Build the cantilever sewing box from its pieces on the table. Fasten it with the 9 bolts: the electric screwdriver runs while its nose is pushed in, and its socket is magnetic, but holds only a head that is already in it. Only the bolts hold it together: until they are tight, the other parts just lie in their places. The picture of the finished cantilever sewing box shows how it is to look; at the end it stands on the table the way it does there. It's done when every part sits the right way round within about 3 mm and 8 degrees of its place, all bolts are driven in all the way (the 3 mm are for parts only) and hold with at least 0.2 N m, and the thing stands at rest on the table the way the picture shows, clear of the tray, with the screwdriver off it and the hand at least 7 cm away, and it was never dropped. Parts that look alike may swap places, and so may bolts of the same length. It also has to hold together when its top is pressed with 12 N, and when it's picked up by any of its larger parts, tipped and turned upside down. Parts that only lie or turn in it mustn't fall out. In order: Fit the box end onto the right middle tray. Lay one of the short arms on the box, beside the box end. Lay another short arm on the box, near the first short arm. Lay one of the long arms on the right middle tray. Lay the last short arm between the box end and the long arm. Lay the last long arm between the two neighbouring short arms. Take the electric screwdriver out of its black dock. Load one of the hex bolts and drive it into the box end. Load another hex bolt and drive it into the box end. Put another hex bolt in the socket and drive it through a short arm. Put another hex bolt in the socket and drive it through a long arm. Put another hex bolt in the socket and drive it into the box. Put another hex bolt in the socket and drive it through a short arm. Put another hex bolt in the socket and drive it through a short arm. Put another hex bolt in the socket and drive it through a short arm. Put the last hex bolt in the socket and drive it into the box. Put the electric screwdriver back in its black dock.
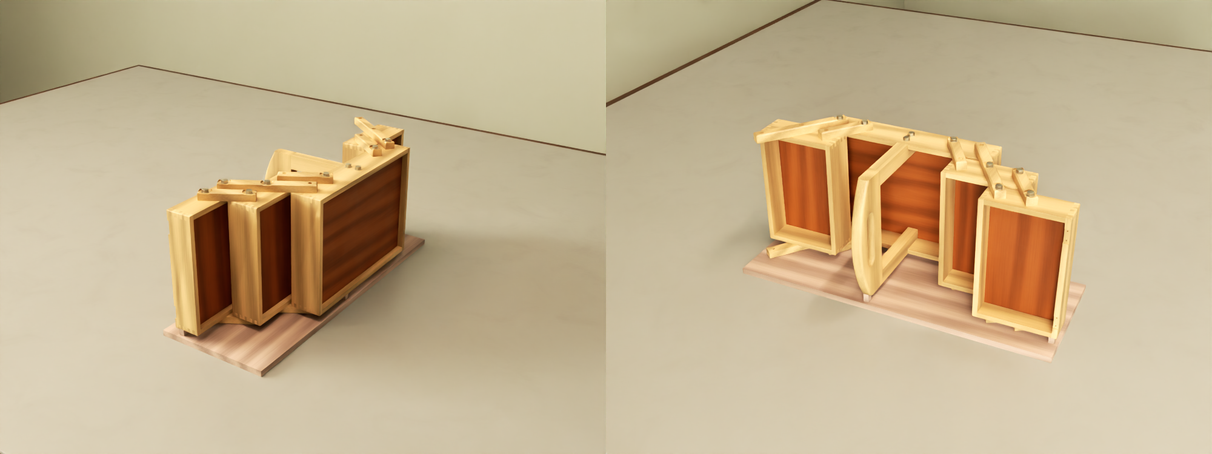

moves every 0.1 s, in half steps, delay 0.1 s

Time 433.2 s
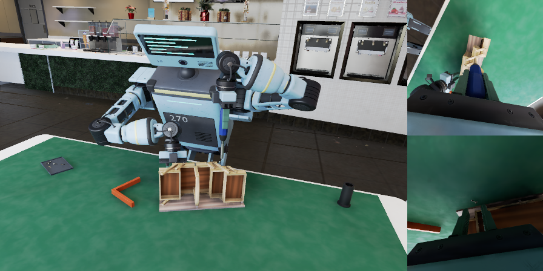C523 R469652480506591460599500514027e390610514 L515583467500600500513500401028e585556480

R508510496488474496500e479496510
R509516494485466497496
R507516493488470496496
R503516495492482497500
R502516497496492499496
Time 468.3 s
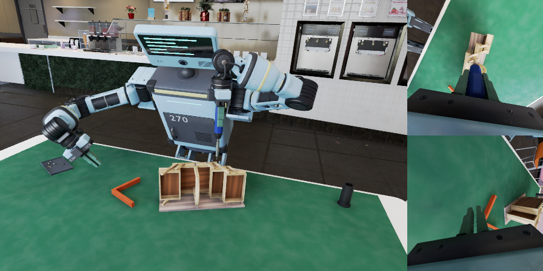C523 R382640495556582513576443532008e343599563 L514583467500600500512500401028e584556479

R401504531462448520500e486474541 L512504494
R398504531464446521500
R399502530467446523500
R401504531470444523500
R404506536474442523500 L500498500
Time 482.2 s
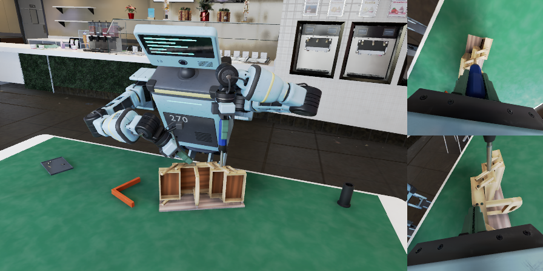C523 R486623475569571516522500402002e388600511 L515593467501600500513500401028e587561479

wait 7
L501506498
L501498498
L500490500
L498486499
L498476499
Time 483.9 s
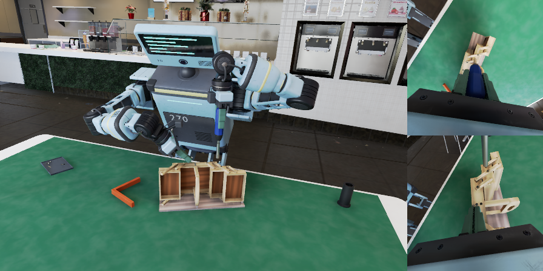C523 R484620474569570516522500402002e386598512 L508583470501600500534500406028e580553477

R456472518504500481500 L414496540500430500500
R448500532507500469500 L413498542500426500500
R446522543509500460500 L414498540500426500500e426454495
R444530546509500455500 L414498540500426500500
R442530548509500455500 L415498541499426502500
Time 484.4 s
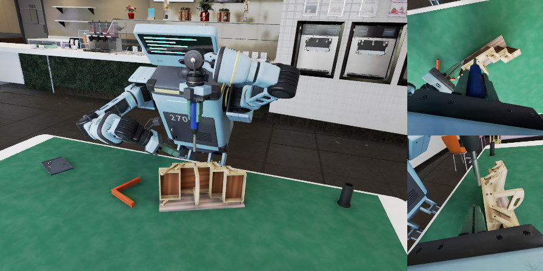C523 R470620483587546519521499402002e371613527 L484583481501600500586499448028e559541474

R442530548511498456500 L418500541499428502500
R450526541509498462500 L418498538500428503500e419476507
R465518529507500473500 L419498536502430501500
R480510518504500483500 L429498531500440500500e427486510
R492504509 L451498522499458502500e447500502
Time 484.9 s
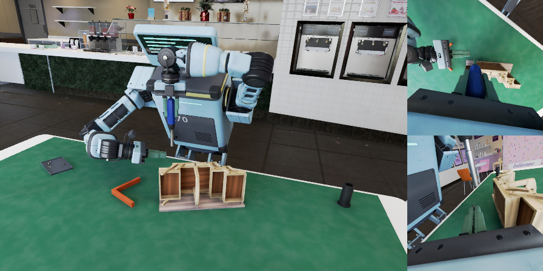C523 R459626492596516521522500402002e366627545 L461583491501600500599499514028e537534477

L472500512499474502500
L489500505e488508496
hold
R500500500
hold
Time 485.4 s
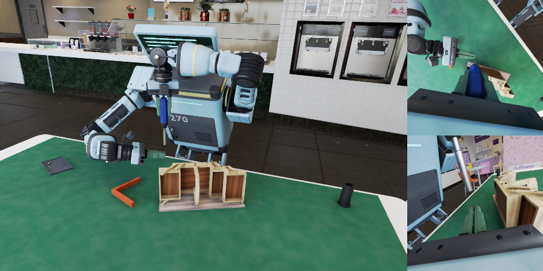C523 R459626492596516521522500402002e366628546 L459583492500600499598500521028e533536476

hold
hold
hold
hold
hold
hold
hold
hold
hold
hold
hold
L500498500
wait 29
L500506500
L498518499
L498526499
L499528502
L499524502
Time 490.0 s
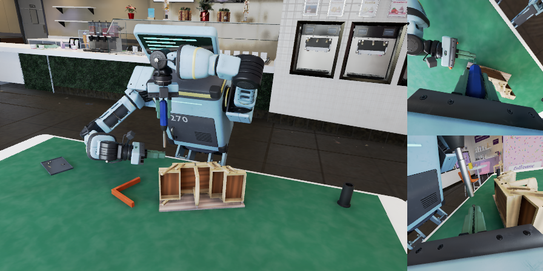C523 R459626492596516521522500402002e366628546 L458587492500600499598500521028e533538475

L500516500
L500510500502504501500
L500506500502510501500
L500504500500522500500
L497502500500534500500
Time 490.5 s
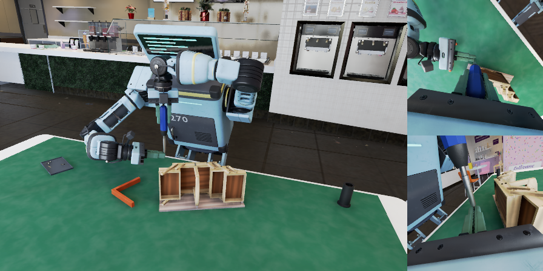C523 R459626492596516521522500402002e366628546 L458591492500600500599500516028e533541474

R500498500 L499502502500546500500e496510495
L500502503500560500500
L503500502500570500500
L503500500500576500500
L501500498502580501500e497522491
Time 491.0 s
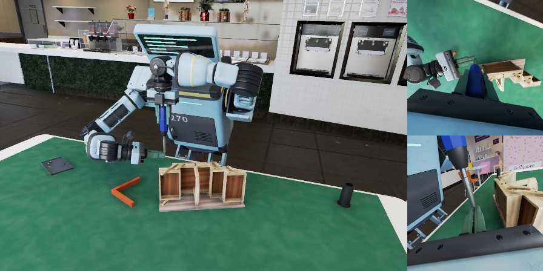C523 R459626492596517521522500402001e366627546 L458591493500600499590500457028e532546471

L500500497501582498500
L498500499500584500500
L499502502500584500500
L499502502500578500500e493518495
Re498496499 L499500502500570500500
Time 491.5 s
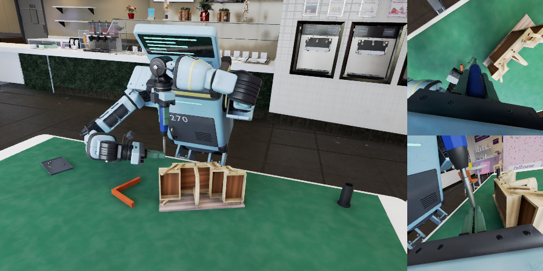C523 R459626492596517521522500402001e365628546 L458592492501600500535499406028e530552469

L500500500500550500500
hold
R500500500501500498500 L502502501
R500498500 L500500500500500500500
hold
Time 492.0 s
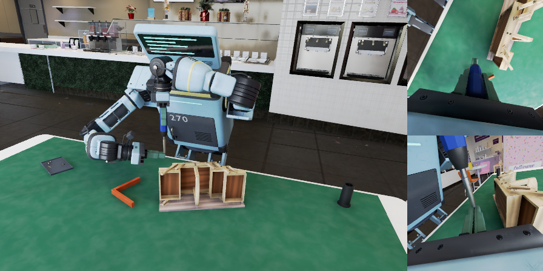C523 R459626492596516522522500402001e365627546 L458592492500600499513499401028e530553469

hold
hold
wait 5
R500500500500500500514
R500500500500500500508
hold
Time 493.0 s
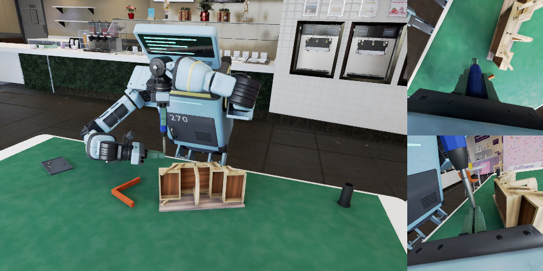C523 R459626492596516521522500402008e365627546 L458592492501600500513500401028e530553469

hold
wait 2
R497500500 L502494501
R482498497 L502484501
R463498496494498501500 L502470501
R437504500481496506500 L511456495e515462513
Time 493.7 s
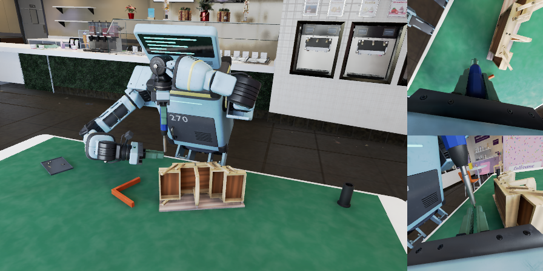C523 R455626492596517522522499403008e364626547 L459589492501600500513500401028e530551469

R415510507465492512500 L525452486e534456514
R405514514453486516500 L552466471
R403520517445482520500 L577484459
R401524519442480520500 L592496452e592516494
R400524521442476520500 L593498450e600504506
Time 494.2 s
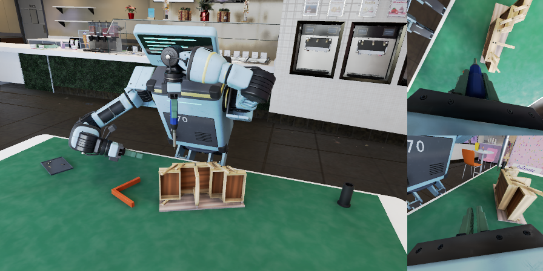C523 R430630495589540521537462415008e354619556 L474582484500600500513500401028e547548470

R400524521445472520500e468466539 L593498450e602498515
R402522522446470521500 L593498450
R400518521448468522500 L593498450
R400520521451464522500 L589500452e581524520
R400518521452460523500 L588498454
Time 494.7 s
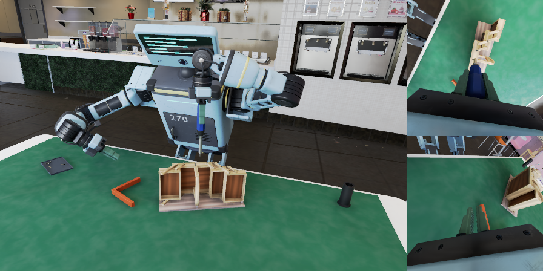C523 R402636501574566517565438457008e347611567 L499582471500600500513500401028e572552474

R399516522454458524500 L588498454e573512531
R397516521457456524500 L584500456e568506535
R397518521460454523500 L575502459
R399518520461454524500 L549504471
R397516518465452526500 L526504484
